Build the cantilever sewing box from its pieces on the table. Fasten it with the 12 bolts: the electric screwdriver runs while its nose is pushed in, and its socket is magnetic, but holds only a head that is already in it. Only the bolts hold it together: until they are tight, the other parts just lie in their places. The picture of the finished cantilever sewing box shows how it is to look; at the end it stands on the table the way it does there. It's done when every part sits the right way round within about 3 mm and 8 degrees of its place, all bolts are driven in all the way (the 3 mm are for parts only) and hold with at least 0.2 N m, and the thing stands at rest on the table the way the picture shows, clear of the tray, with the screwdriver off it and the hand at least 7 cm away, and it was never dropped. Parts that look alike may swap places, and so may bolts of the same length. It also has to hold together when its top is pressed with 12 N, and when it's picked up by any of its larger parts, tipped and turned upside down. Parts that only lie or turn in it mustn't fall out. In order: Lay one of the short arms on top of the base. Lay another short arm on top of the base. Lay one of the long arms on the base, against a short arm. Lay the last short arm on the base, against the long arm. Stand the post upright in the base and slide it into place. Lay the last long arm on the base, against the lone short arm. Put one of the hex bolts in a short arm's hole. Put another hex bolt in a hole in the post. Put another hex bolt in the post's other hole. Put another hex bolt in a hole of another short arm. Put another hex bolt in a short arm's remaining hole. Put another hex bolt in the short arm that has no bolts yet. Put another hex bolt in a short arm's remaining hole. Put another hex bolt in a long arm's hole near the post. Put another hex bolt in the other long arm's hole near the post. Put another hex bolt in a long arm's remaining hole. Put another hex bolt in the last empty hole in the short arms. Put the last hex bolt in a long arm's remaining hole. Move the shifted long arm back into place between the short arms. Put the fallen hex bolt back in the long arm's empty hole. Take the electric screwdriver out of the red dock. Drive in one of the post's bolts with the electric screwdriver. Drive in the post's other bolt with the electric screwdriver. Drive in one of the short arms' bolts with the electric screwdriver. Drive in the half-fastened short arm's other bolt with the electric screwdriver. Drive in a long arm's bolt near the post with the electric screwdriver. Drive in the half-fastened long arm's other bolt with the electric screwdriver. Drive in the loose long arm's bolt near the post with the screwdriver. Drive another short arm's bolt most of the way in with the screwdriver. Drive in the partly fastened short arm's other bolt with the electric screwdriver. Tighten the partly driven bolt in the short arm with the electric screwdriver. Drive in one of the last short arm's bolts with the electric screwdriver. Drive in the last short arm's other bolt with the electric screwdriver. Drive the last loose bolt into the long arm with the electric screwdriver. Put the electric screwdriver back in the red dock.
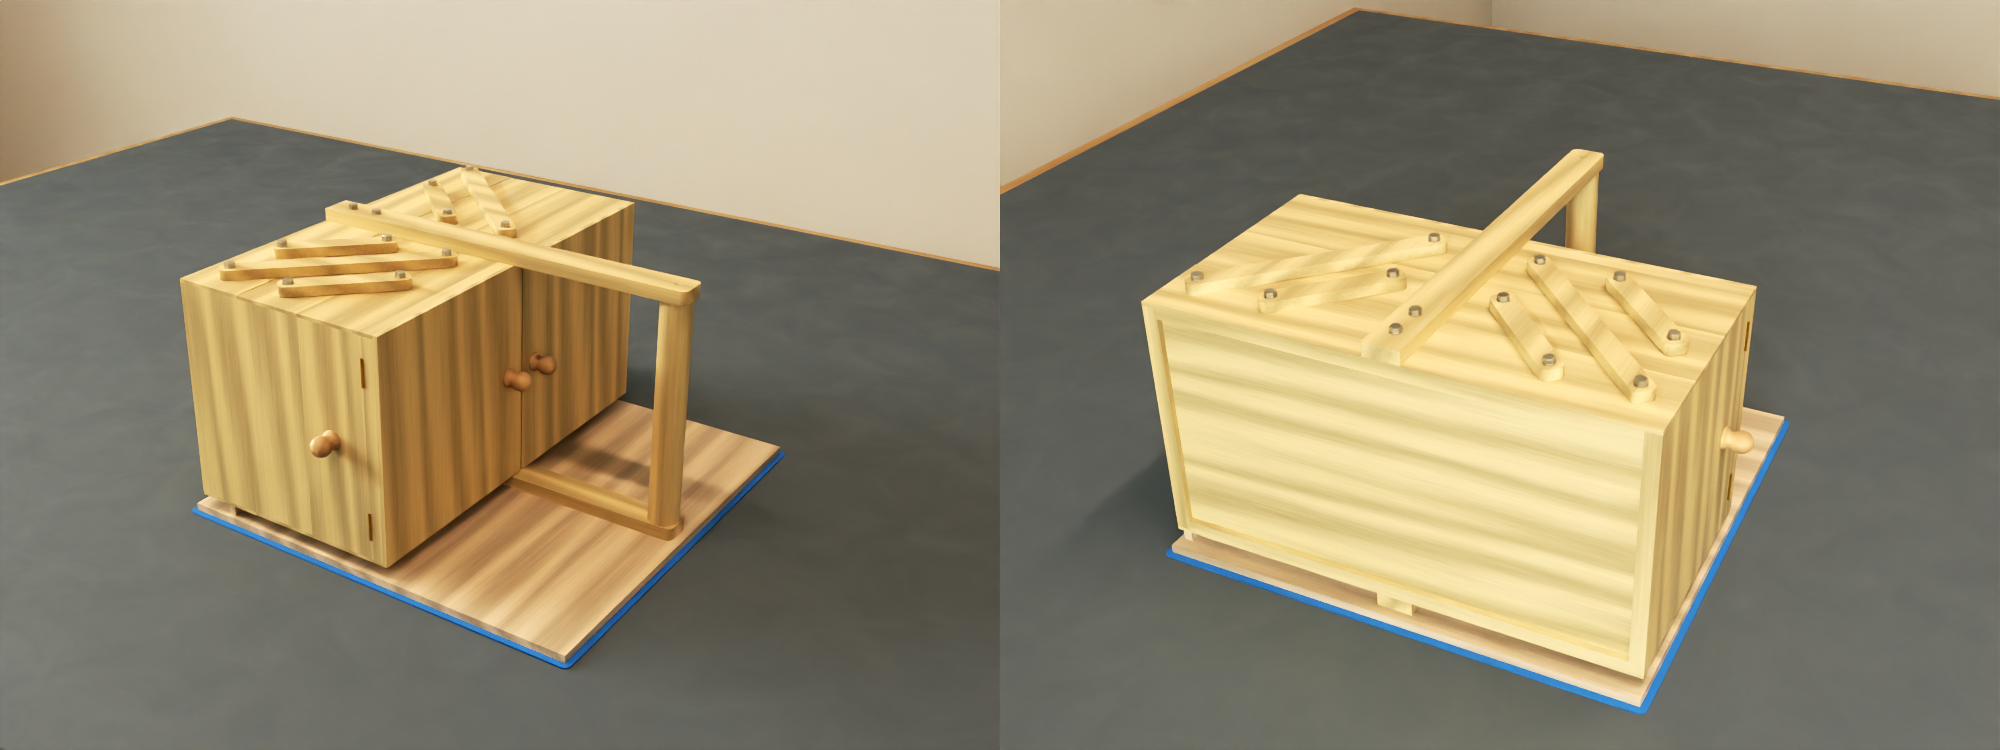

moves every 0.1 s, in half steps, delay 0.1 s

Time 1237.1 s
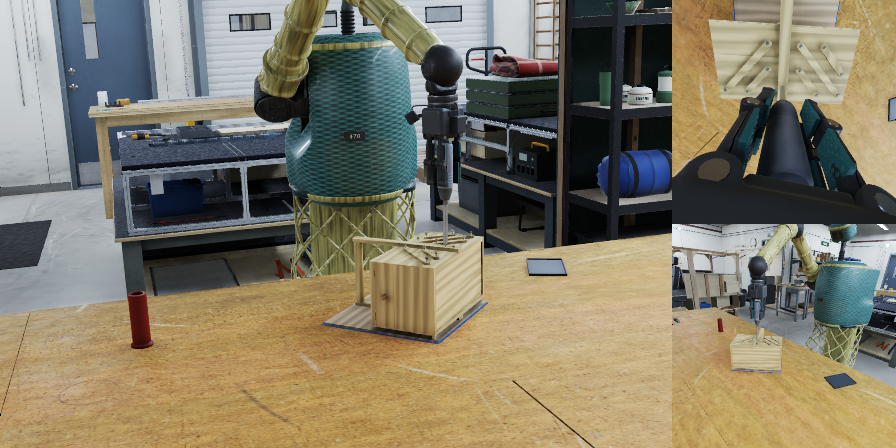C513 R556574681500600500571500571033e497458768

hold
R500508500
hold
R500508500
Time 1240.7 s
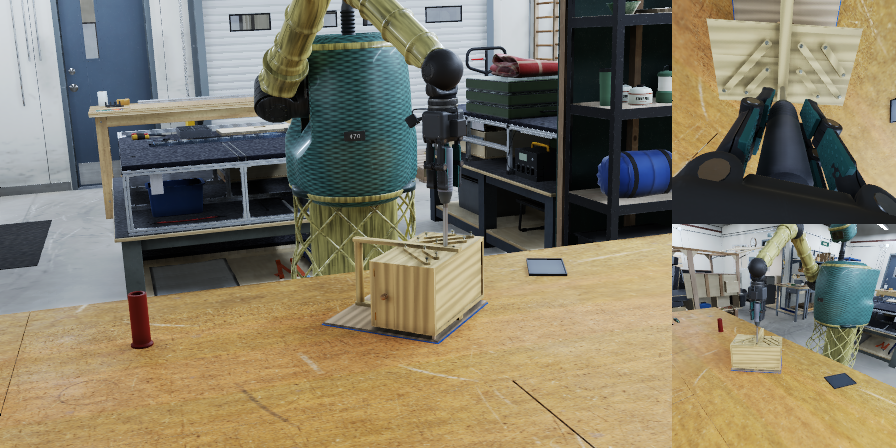C513 R556576681500600500571500571033e497459767

hold
hold
Re521502509
hold
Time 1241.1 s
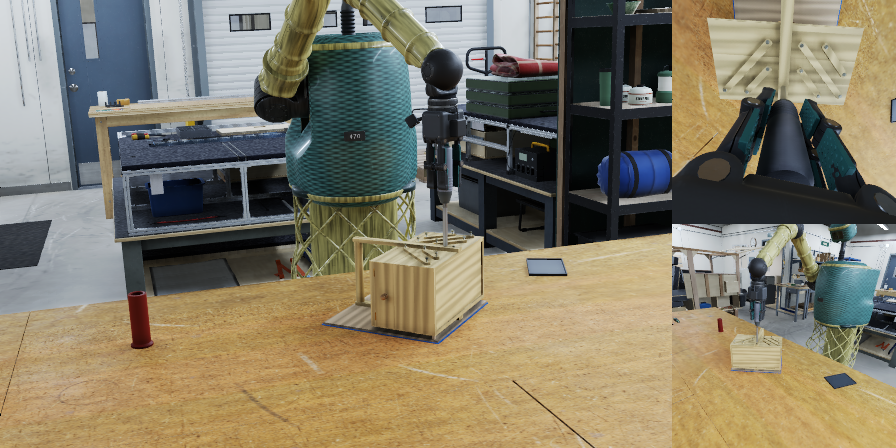C513 R556576681500600500571500571032e497459767

hold
R502508502
hold
hold
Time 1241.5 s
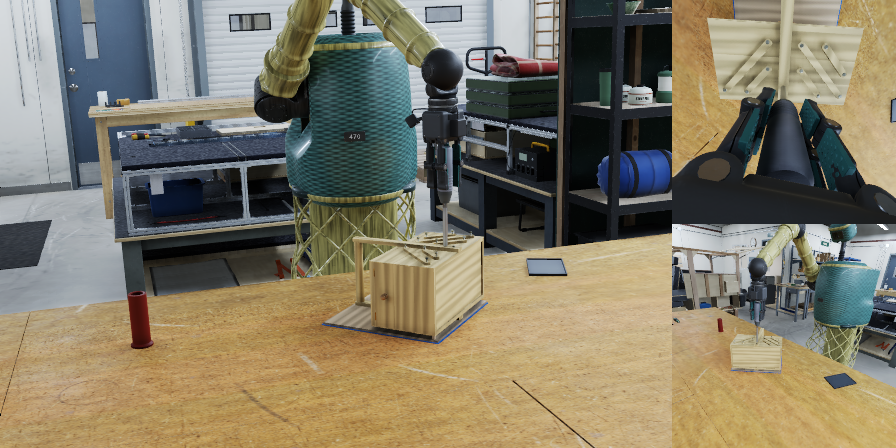C513 R556576681500600500571500571032e500459769

hold
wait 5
R502504502e493504493
R502498502
R498490502e479498491
